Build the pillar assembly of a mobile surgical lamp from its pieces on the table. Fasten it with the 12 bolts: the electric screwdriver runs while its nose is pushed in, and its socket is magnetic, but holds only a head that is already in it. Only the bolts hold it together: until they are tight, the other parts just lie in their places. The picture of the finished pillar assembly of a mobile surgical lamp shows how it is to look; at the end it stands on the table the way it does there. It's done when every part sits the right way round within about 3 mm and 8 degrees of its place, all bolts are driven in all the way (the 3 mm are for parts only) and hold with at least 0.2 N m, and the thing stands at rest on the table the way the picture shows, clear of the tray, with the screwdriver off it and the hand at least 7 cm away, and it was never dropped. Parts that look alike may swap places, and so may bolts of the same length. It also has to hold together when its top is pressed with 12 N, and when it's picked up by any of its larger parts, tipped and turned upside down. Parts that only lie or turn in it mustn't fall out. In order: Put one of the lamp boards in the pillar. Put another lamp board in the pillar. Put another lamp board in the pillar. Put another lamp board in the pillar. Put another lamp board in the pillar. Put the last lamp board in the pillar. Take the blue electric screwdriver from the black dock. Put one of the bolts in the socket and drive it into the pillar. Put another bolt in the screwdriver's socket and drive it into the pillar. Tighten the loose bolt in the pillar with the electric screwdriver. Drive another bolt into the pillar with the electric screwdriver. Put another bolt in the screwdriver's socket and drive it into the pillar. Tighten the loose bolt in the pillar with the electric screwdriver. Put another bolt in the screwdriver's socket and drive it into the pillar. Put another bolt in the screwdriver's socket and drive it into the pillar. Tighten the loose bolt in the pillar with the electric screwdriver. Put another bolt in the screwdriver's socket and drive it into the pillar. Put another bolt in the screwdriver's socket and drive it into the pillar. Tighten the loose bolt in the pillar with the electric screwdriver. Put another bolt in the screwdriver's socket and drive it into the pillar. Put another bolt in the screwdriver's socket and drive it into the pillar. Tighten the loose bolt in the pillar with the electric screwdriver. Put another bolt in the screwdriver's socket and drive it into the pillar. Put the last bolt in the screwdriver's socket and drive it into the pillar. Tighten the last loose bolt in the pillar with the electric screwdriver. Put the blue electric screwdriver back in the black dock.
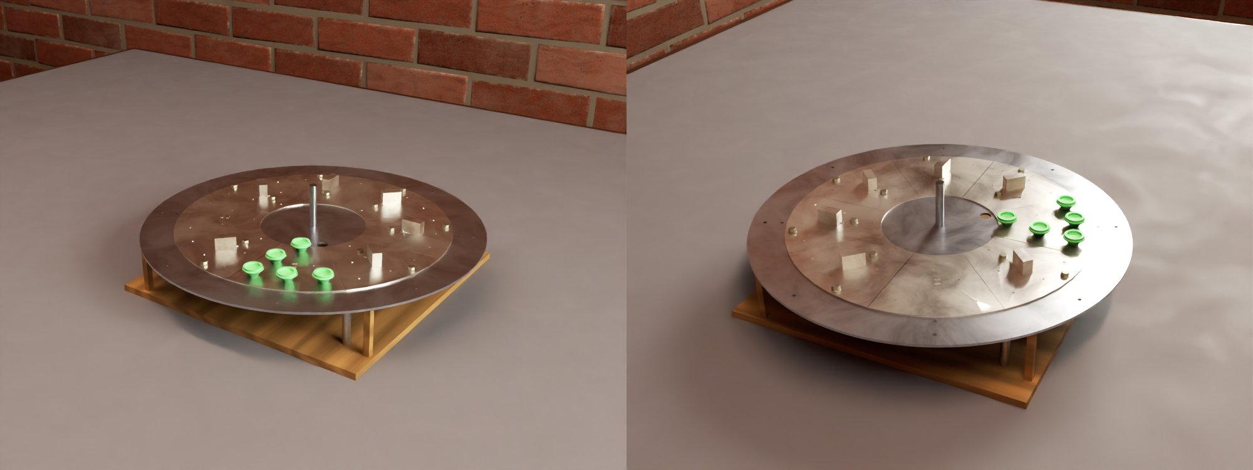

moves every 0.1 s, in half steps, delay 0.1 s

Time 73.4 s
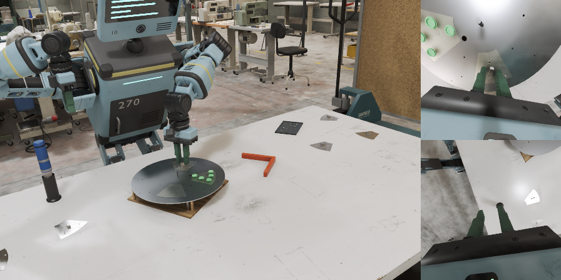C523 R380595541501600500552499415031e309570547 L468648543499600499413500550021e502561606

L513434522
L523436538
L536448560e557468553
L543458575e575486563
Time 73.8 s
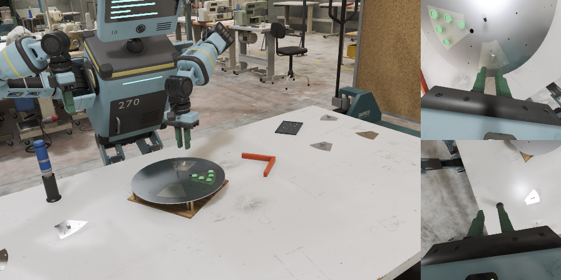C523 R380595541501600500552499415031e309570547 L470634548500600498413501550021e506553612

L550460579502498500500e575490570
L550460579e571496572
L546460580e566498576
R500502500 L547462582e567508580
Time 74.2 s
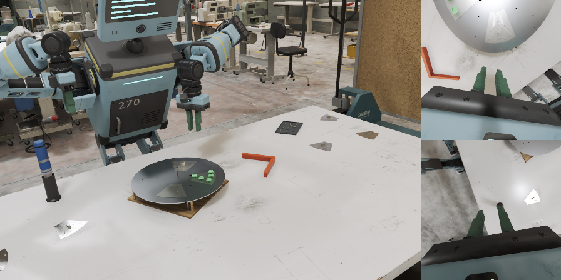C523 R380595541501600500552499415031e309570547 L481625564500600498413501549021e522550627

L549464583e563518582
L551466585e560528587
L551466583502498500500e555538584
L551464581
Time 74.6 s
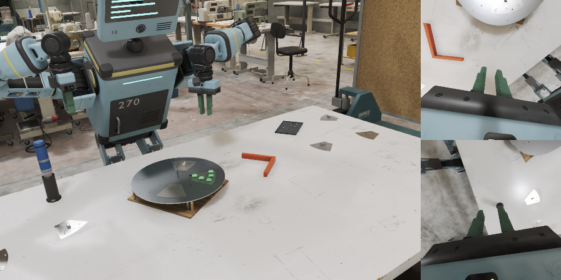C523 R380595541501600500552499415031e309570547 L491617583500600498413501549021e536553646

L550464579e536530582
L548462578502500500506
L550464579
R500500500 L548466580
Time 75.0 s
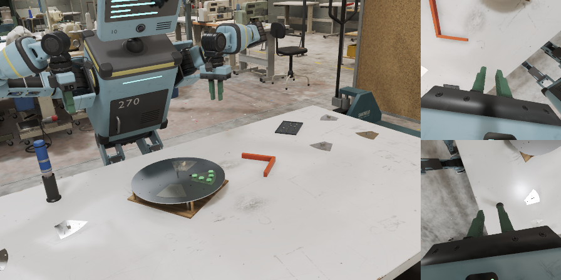C523 R380595541501600500552499415031e309569547 L502609600500600498413501548027e545559665

L549464581502498500500
L548466578
L543470566
L537474555504500499503
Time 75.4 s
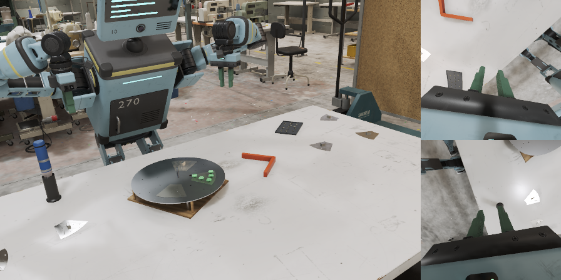C523 R380595541501600500552499415031e309569547 L513601617501600498412501548027e547564684

L528478543e499526533
L521482532
L513488522
L509492512
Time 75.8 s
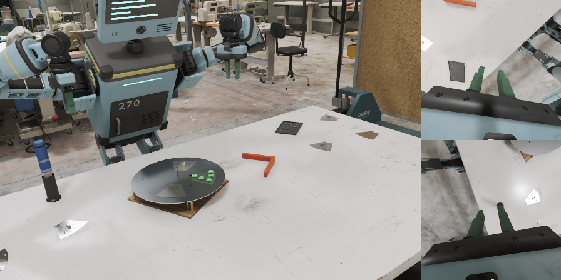C523 R380595541501600500552500415031e309571547 L519596627501600500412501547030e547570693

hold
hold
L500500500
hold
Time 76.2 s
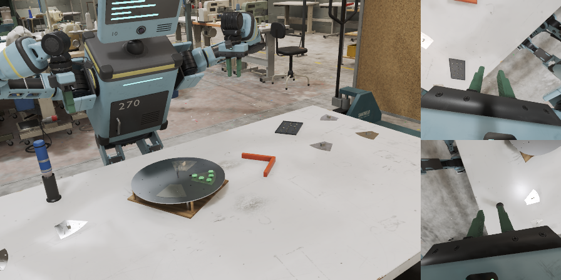C523 R380595541501600500552499415031e309570547 L520595629501600500412501547030e547570695

hold
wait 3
B507501500
B520502500
B535503500
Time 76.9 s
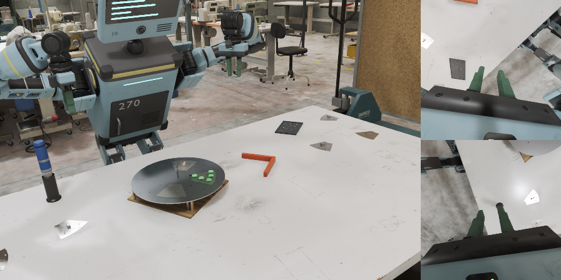C523 R381595540501600499552499415031e310570546 L521595628501600500412501547030e547570694

B547503501
B555504501
B558504500
B555504500
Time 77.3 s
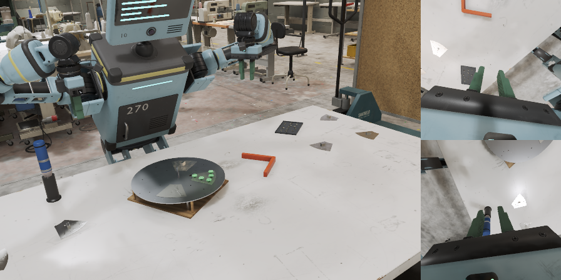C523 R394595522501600499553499415031e321570531 L534595611501600500412501547030e558570679

B549504501
B538504501
B524502500
B509501500
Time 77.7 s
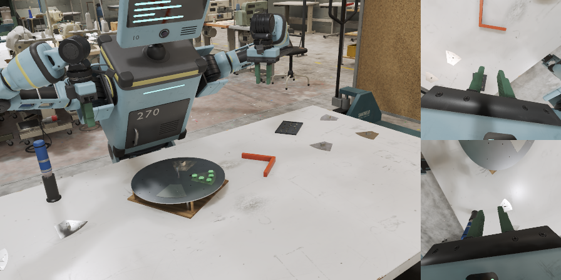C523 R407595506500600500553500415031e334570513 L546596594501600500412501547030e571570662

hold
hold
hold
hold
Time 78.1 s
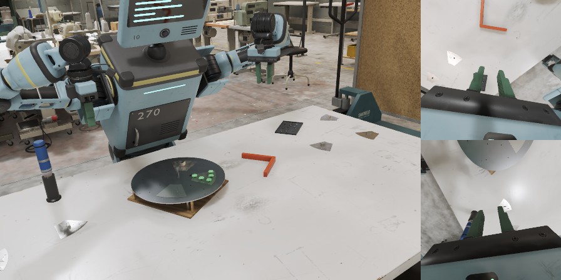C523 R407595506501600499553499415031e336570511 L546595595501600500412501547030e573570660

hold
hold
hold
hold
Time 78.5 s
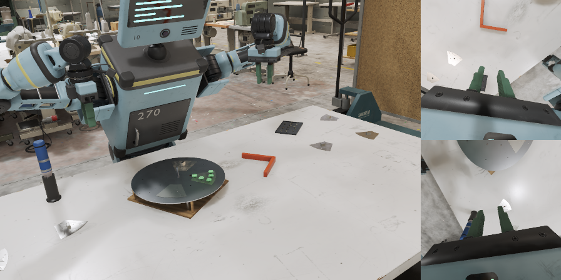C523 R407595506501600500553499415031e336570511 L547595594501600500412501547030e573570660

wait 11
R495502495
R489506488500502500500
R478516476500506500500
R466524465500510500503
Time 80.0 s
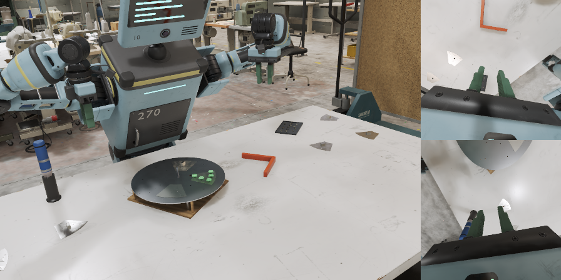C523 R406596505501600500552499415031e335571512 L547595594501600500412501547030e573570660

R450532450500514500500
R440538440500514500497
R436542434500516500500
R436542432500516500500
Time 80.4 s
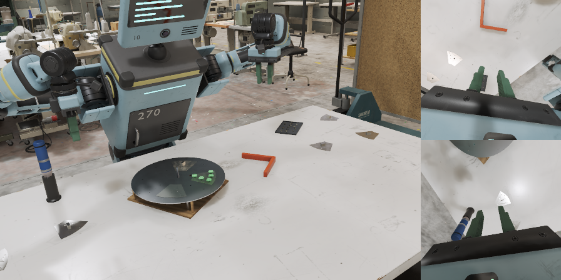C523 R396602494501600500544499410030e328579516 L547595594501600500412501547030e573570660

R438542432498516500500
R436542432498516500500
R437542430498516502500
R439542429498516502503
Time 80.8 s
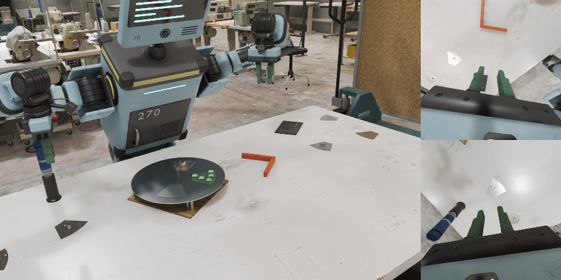C523 R382612479501600500533500405030e323585521 L547595594501600500412501547030e573570660

R439542429498516500500
R440540431498516500494
R440538431498516500500
R440538431500516500500
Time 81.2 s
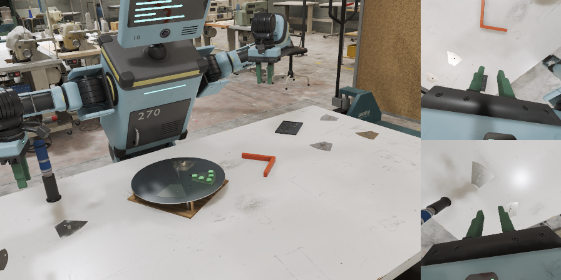C523 R368621464500600500521500402027e322587522 L547595594501600500412501547030e573570660

R440542431500516500500
R440548433498516500500
R449554444498514500500
R462558457498510500500e512496487
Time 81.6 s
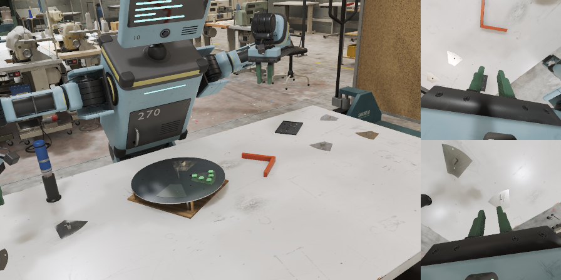C523 R354630450500600500509500400027e324587520 L547595594501600500412501547030e573570660

R477564470
R490566484498502500500
R497560495
R502546500
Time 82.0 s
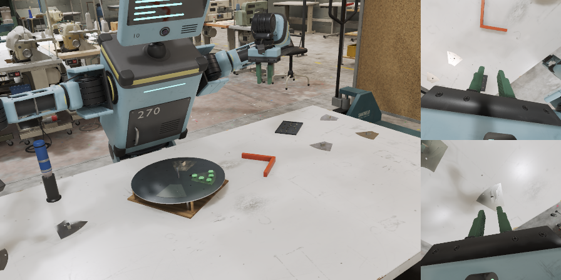C523 R348644443500600500504500400027e326587517 L547595594501600500412501547030e573569660

R502534502
R502520500
R502510500
hold
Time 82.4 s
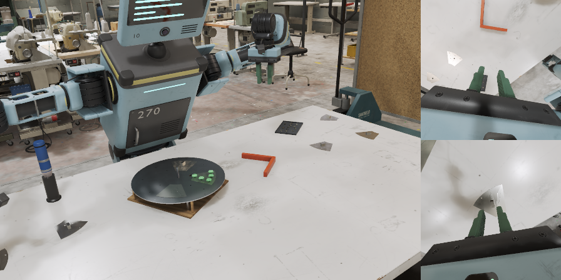C523 R348652443500600500504500400027e326589517 L547595594501600500412501547030e573569660

hold
hold
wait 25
R500504500500500500503
R500512498
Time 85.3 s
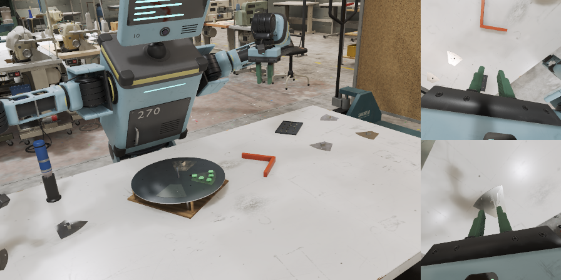C523 R349652443500600500504500400027e326589517 L547595594501600500412501547030e573569660

R499520496500502500493
R501530494
R501534494
R501532496
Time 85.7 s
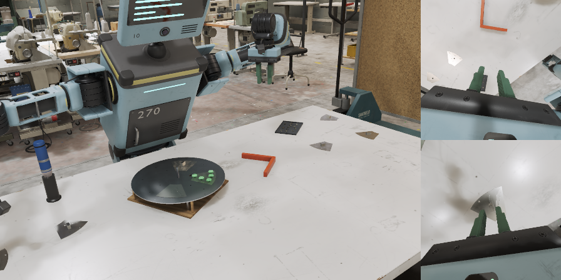C523 R349658442500600500503500400023e327589516 L547595594501600500412501547030e573569660

R500524498
R498518500
R500512500
hold
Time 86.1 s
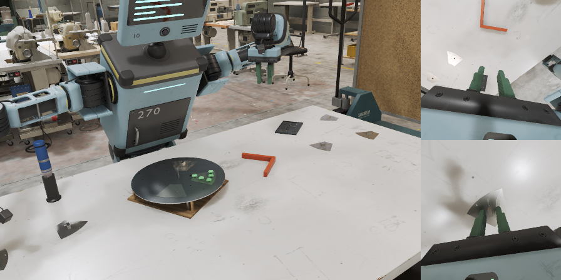C523 R348663442500600500503500400023e329591515 L547595594501600500412501547030e573569660

R500500500
R500500500500502500478
hold
R500500500
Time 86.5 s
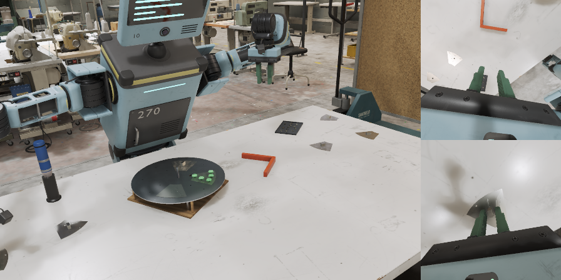C523 R349663442500600500502500400013e329591515 L547595594501600500412501547030e573569660

hold
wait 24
R500498500
R500488500
R500474500
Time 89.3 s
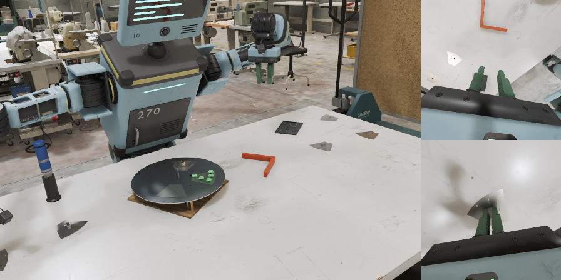C523 R349663442500600500502500400007e329591515 L547595594501600500412501547030e573569660

R500452500500498500500
R505434503500496500500
R518428515500486500500
R533436530500474500500
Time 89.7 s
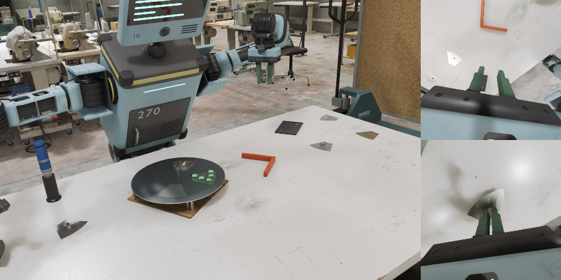C523 R349653442500600499504499400007e327589516 L547595594501600500412501547030e573569660

R553454546500458500500
R570470558500446500500
R578482565502440500500
R579488571502438500500
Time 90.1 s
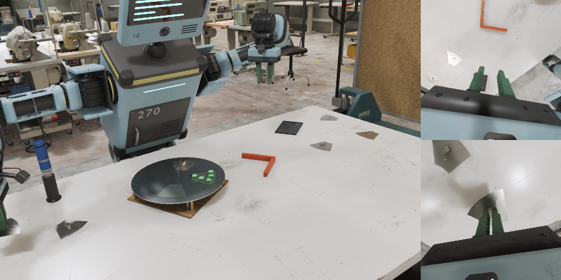C523 R360642451500600498532499405007e323588520 L546595594501600500412501547030e573569660

R577492573502436500500
R577492573502436500500
R579492571502436498500
R583494570502436498500
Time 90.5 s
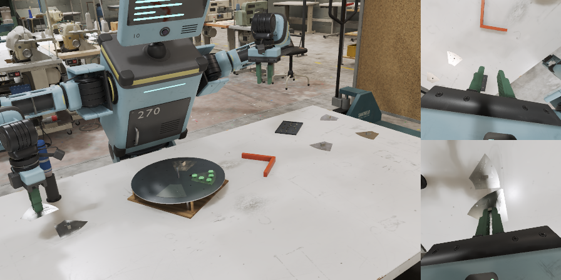C523 R377640467500600499572499431007e322588522 L546595594501600500412501547030e573569660

R583494570502438500500
R582494568502438500500e527490472
R584496567502438500500
R584496567502438500500e540488460
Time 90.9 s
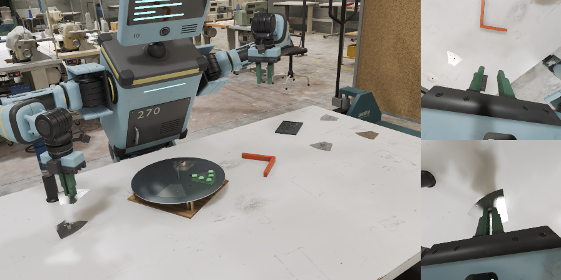C523 R394638482500600500596499472007e326587518 L547595594501600500412501547030e573569661

R579496569502436500500 Le502508498
R577492569500436500500e550486458
R575490572500438500500 Le500506498
R579488571500438498500e568478454
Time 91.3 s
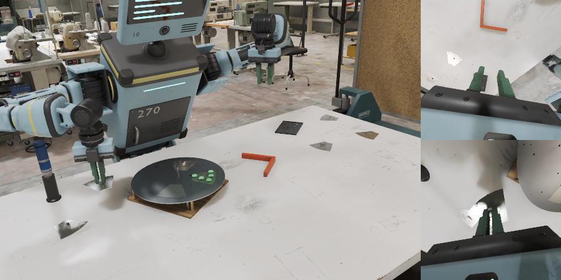C523 R412637497500600500598500520007e336585509 L547595594501600500412501547030e573569661

R575492570502438500500
R577488563502438500500
R576496565502440500500e596486461
R573496562500444498500
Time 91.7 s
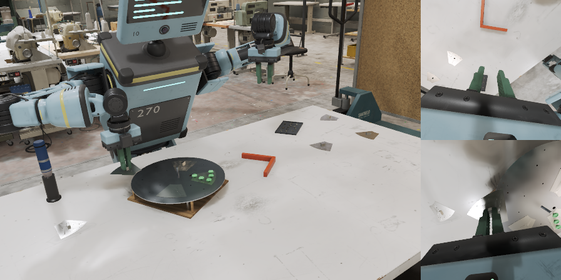C523 R429635512500600500578500563007e353582499 L546595594501600500412501547030e573569661

R555508547500458498500
R536524533502470500500
R518532518502484500500
R508534508500492500500
